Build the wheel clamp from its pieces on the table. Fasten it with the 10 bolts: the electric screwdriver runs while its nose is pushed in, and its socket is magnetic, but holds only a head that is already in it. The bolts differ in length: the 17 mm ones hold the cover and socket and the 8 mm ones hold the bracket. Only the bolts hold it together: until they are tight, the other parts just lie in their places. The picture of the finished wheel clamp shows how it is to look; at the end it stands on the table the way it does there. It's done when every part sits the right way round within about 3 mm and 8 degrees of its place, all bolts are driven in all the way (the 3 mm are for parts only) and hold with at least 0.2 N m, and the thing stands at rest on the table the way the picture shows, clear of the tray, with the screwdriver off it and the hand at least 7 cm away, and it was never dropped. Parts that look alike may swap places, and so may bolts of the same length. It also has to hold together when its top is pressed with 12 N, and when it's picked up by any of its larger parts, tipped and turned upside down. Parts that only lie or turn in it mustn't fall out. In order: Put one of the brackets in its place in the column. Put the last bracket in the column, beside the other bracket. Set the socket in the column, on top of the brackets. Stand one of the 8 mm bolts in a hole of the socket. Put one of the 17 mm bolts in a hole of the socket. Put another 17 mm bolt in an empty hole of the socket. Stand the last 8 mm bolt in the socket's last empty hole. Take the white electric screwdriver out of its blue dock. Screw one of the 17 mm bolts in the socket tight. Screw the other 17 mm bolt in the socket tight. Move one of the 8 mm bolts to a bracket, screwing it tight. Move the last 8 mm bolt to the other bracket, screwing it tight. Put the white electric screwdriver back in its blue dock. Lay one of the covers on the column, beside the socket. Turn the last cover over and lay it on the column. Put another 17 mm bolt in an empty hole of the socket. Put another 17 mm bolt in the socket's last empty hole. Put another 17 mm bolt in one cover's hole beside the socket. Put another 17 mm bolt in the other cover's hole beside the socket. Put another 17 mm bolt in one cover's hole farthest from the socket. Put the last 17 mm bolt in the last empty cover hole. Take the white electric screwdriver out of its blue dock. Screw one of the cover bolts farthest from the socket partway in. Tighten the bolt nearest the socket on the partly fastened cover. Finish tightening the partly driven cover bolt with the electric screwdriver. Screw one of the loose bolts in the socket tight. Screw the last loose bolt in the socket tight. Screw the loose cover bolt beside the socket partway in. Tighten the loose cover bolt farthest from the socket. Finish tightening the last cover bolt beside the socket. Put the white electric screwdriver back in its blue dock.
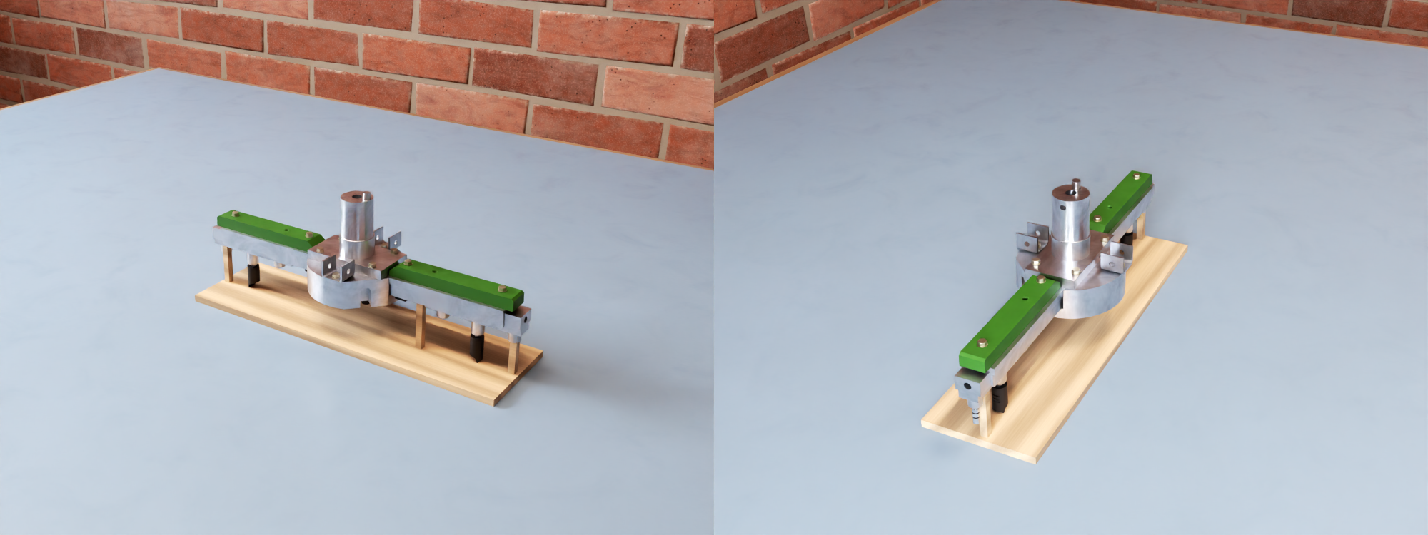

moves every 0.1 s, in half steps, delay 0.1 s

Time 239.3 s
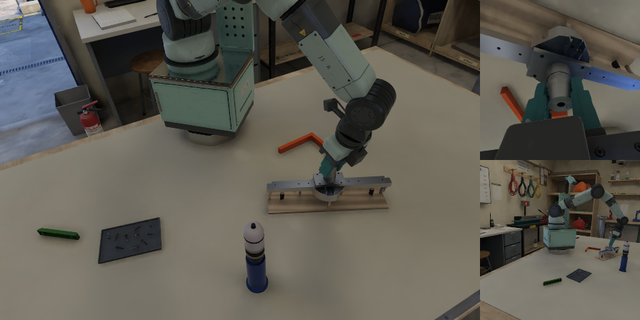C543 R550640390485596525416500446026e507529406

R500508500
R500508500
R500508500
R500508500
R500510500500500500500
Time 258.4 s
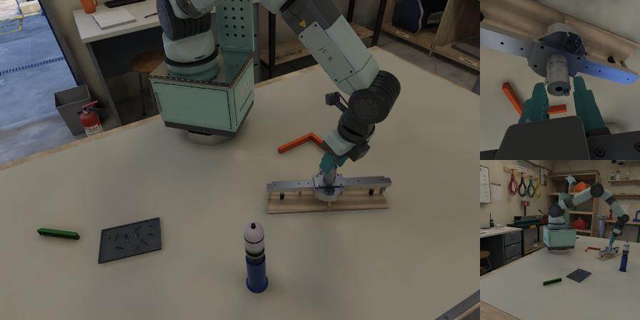C543 R550634389484596525416500446031e506527407

R480456484508510503500
R462470477513516506493
R445486470516522508493
R431502466517526507500
R422514465516530506494
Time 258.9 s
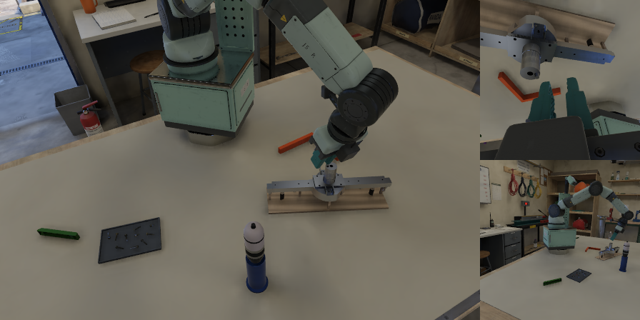C543 R540626383484592537409500459018e500525405

R414518464514534504500
R408518465509536504500
R409516470506534502500
R405514473504534501500
R404510474502534501500
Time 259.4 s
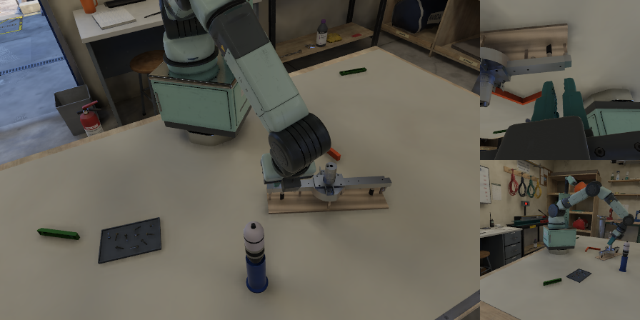C543 R516630373495587549400500490012e484528397

R400504476500536500500
R401500479500536500500
R398500480500536500500
R403500483500536500500
R401500486500536500500
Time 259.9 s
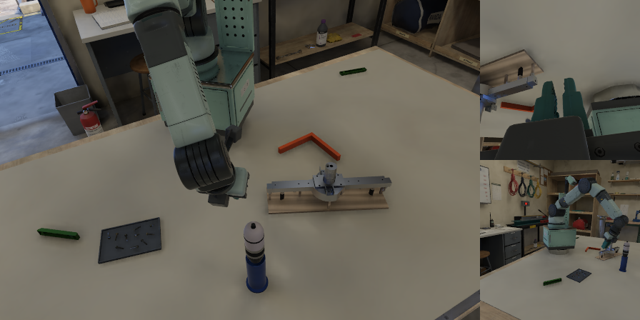C543 R489631367512587548403500524012e465525395

R399502490500536500500
R401504496501536498500
R401510501505536496500
R406518504510532492500
R412528506515530488500
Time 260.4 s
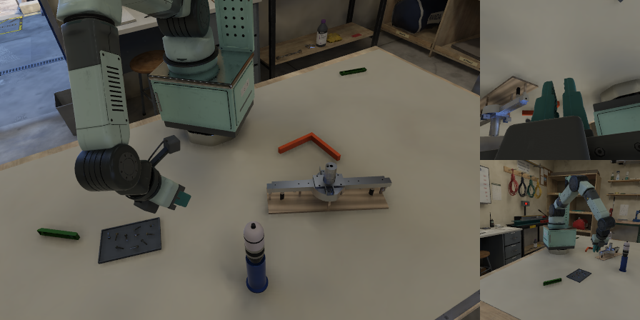C543 R462633366530585544417501555012e446524397

R416542506521530483500
R426552506524528478500
R433558506525526473500
R442562507522522474500
R457560507519516479500
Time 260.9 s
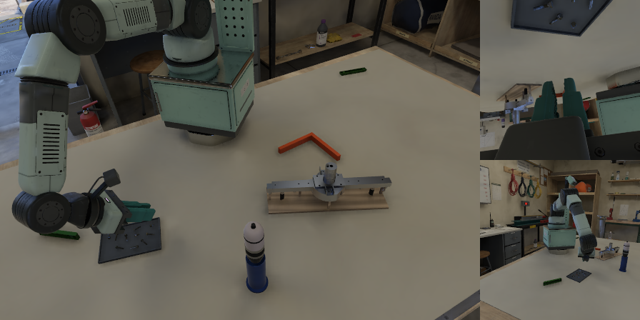C543 R441646367557566549434501575012e425546395

R467554507517512482500
R478544504511510488500
R489530502504506493500
R494520501
R500512500
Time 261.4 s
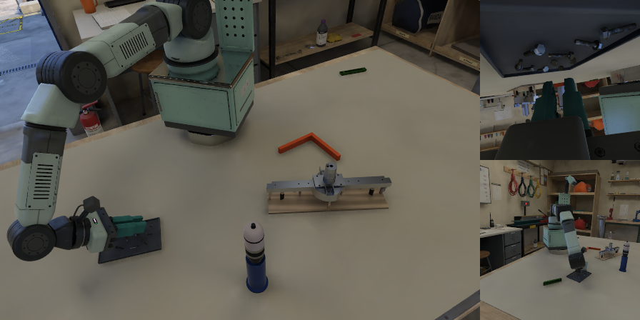C543 R434658368569553549442500581012e416571395

hold
hold
hold
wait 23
R503500502500498500500
R506500506500496500500
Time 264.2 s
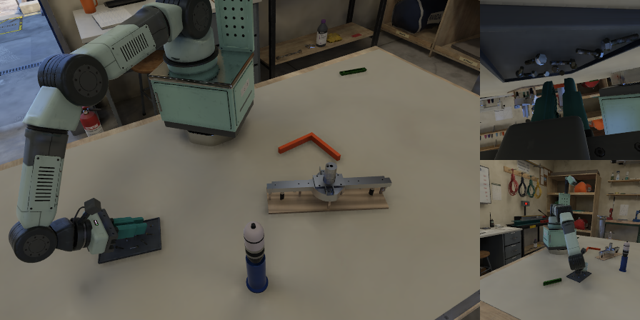C543 R434658368569553549442500581012e417572395

R507500507500496500500
R509500508500496500500
R507500507500496500500
R507500507500496500500
R507500507500496500500
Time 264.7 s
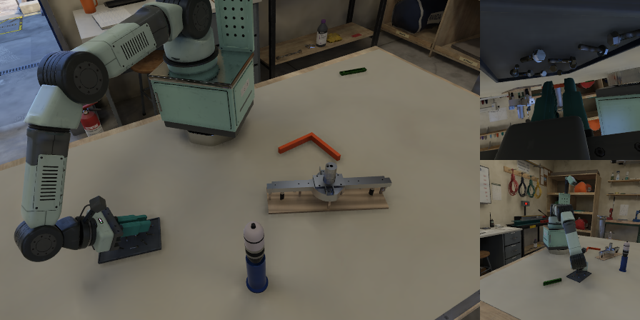C543 R436659370567553552439500579012e418571395

R509500508500496500500
R509500508500496500500
R509500508
R506504506500498500500
R503506502
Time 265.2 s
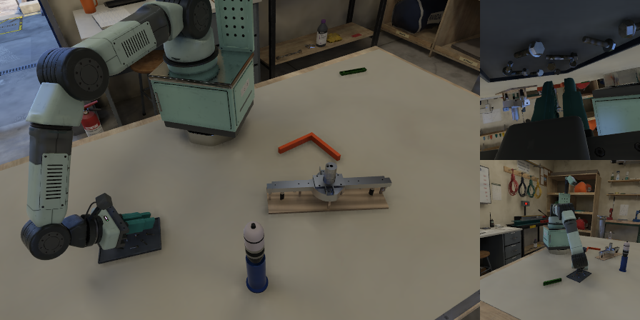C543 R438659372565553554436500577012e419568394

R500506500
R500508500
R500508500
R500506500
R500504500
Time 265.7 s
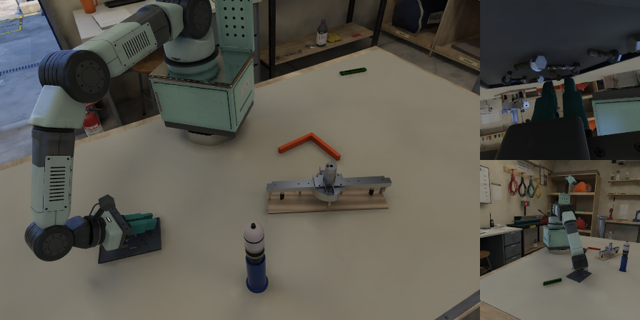C543 R439660373565553554436500577012e419570394

R500504500
R500504500
hold
R500502500
hold
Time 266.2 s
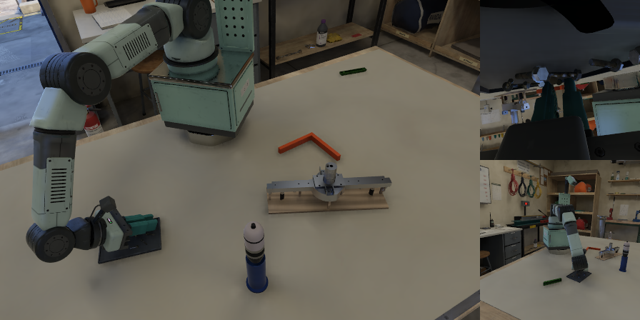C543 R439662373565553554436500577012e419571394

R500500500
hold
hold
hold
hold
hold
R500500500500500500488
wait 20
R500494500
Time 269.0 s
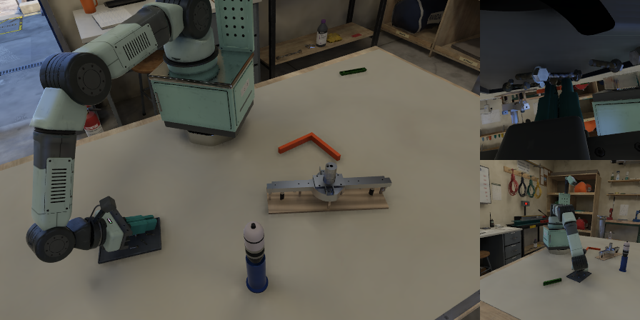C543 R439662373565553554436500577006e419571394

R503486499
R507474497499498502500
R512464496498496503500
R521446495494496506500
R528436495493496507500
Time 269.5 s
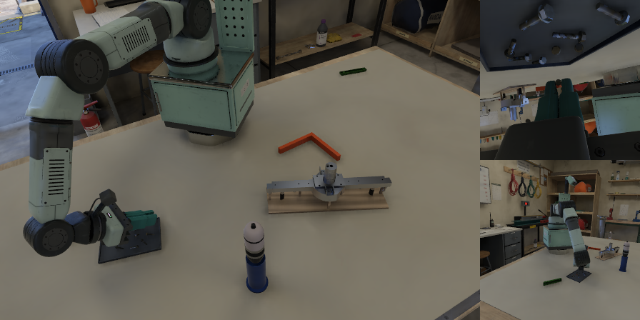C543 R441655372563555555434500575006e420565394

R541428493491494511500
R550426493489492512500
R558428493488490514500
R563430492486490514500
R570440492486490514500
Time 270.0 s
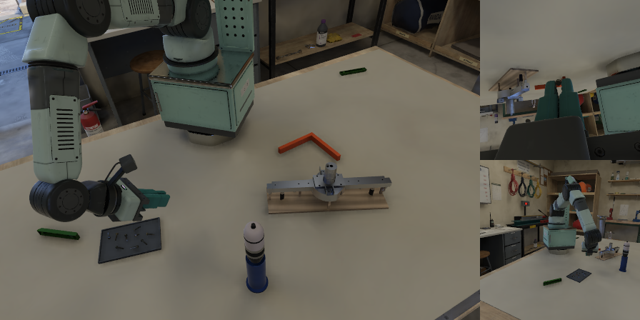C543 R454635370552568552429500571006e429539395

R577452494484490516500
R582466497482488517500
R586478497479486517500
R591488501478486519500
R592494506478488519500
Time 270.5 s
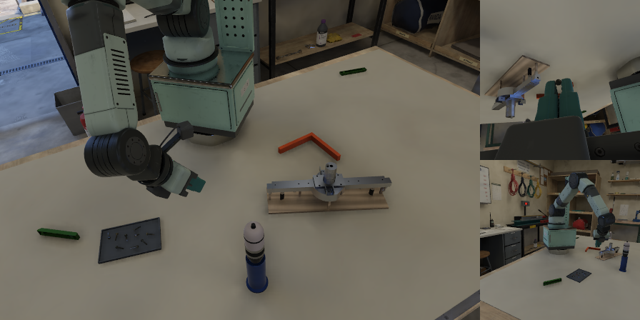C543 R476625369535583543421500562006e448519400

R590498510477488516500
R586500512477486516500
R591500515476486515500
R595498516476486515500
R596498519476488515500
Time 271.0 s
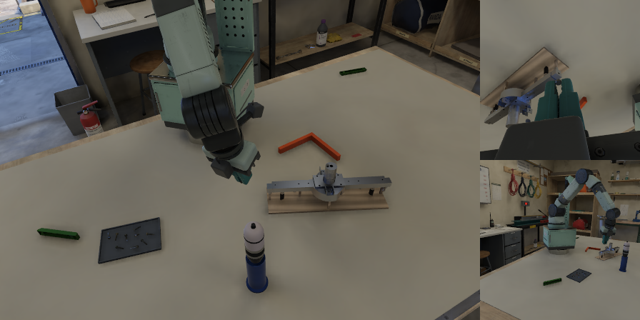C543 R502625373517595526414501551006e469509407

R597498524474488514500
R593498526475488512500
R594500529475486512500
R594502532475486512500
R591502532473488511500
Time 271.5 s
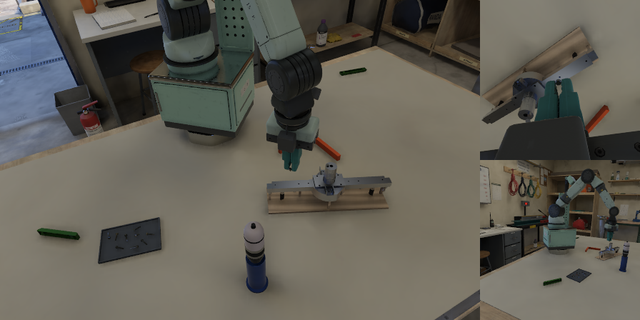C543 R528625381503600504408501540006e492504419

R589500540473488511500
R584498544474486509500
R578502542477488509500
R566510537478490507500
R550520529482492505500
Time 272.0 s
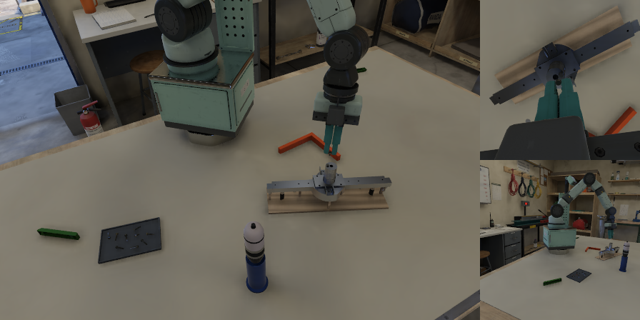C543 R551625392495598481404501529006e514505437

R537528520488494504500
R523540513493496503500
R511548505
R504550501
R501546498
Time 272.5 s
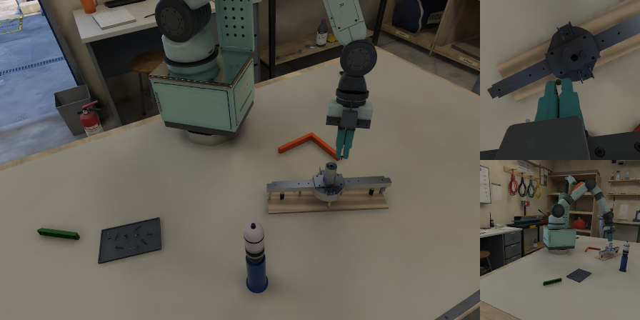C543 R558635396493596473403500525006e527512446

R500538500
R500534500
R500526500
R499522502
R499514502
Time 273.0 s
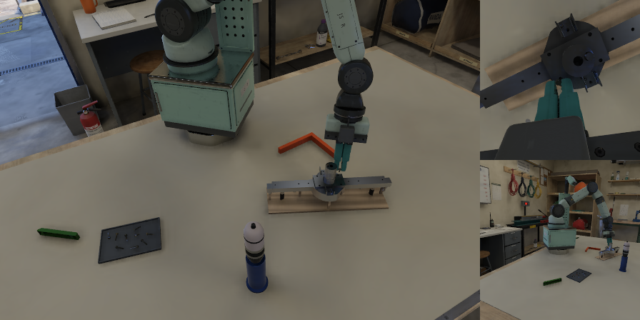C543 R558645396493596473403500525006e532519444

R500510500
hold
hold
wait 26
R497498501
hold
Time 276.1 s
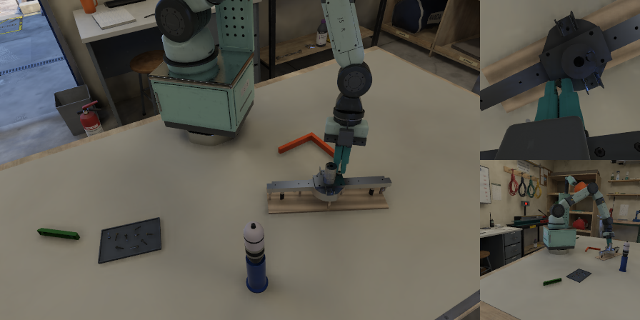C543 R558646396493596473403500525006e533521444

hold
R500502500
hold
R500502500
R500502500
R500504500
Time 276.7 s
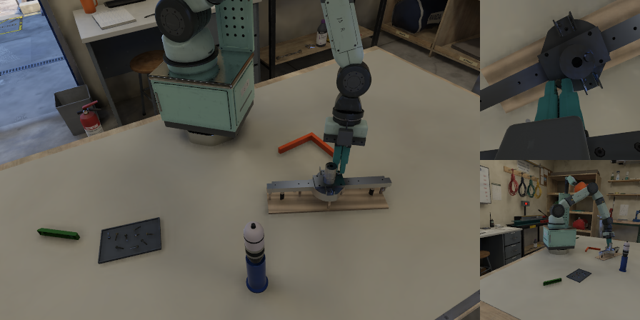C543 R558646396493596473403500525006e533521444

R500504500
R500504500
hold
R500502500
hold
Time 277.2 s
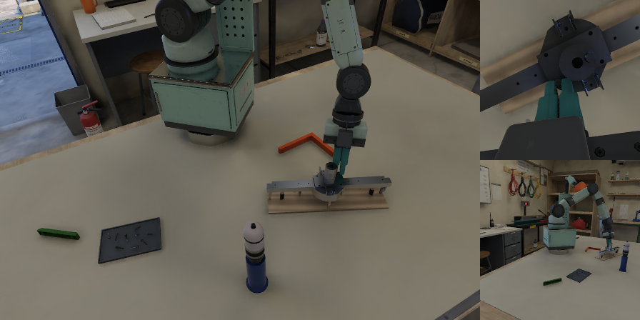C543 R558647396493596473403500525006e533522444

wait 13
R500500500499500502514
R500500500499500502505
hold
hold
hold
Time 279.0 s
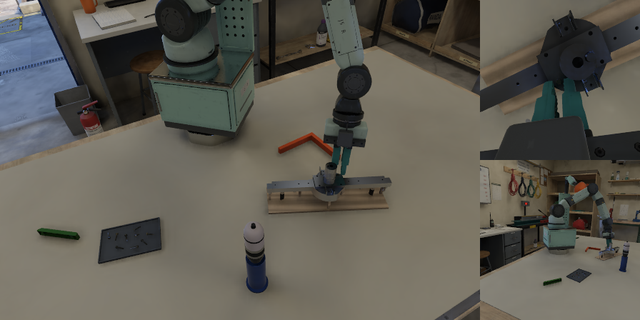C543 R558647396493596472403500525011e534522444

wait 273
R501498503
R501492503
R502482501
R502468501
R501454503
R499440502
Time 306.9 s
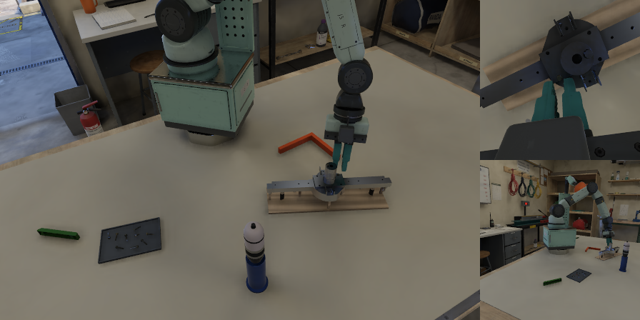C543 R558644396493596472403500525011e532519445

R497436498498500499500e465456505
R488440489494504501500
R476450479492508504503
R464468471489512505500
R446484459484518506500
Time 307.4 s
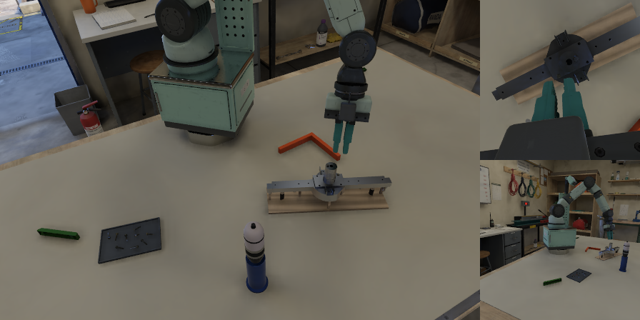C543 R555628394491595469404500528011e524509448

R432500450481522507496
R423512446483524508500
R418522447486524507500
R414526449489526505500
R410526451492526504500
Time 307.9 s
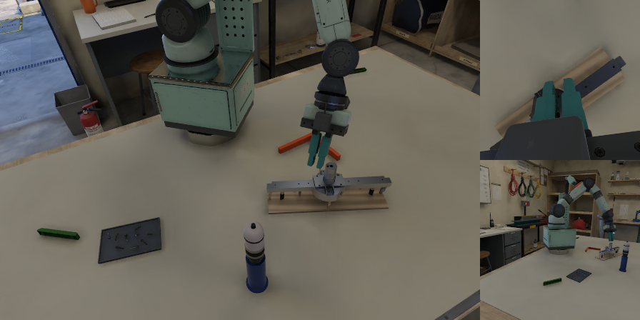C543 R537628381478589459411500546010e528512450

R410522454496524502500
R412522458499524502500
R410520459500526500500
R411520464500526500500
R409518470500524500500
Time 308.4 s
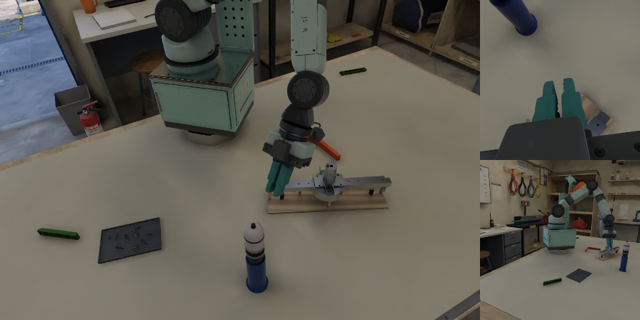C543 R512635368467587463425500567010e528518438

R407518474500524500500
R402520473500526500500
R406520475500524500500
R404520479500524500500
R401520482500524500500
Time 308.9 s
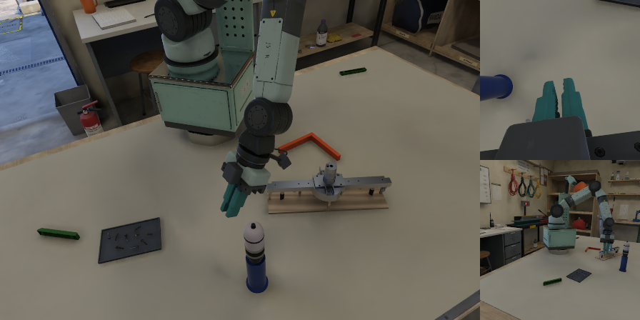C543 R486640360459587472443500582010e520523422

R404520486499524502500
R404522489498526503500
R404524493497526508500e470534456
R398524497497526512500
R399522500496524517500
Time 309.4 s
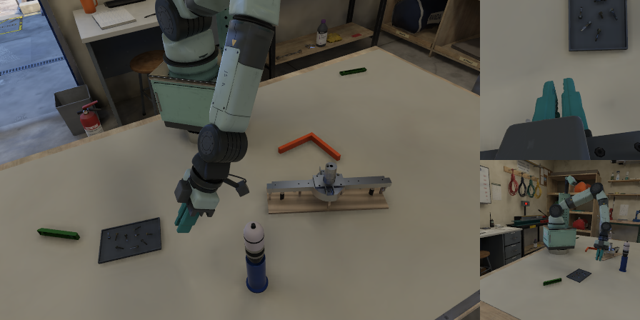C543 R459647356451585482465500594010e510530408

R403522500496524521500
R414526503494522523500
R428530503494518523500
R449528504496512517500
R466526504499508512500
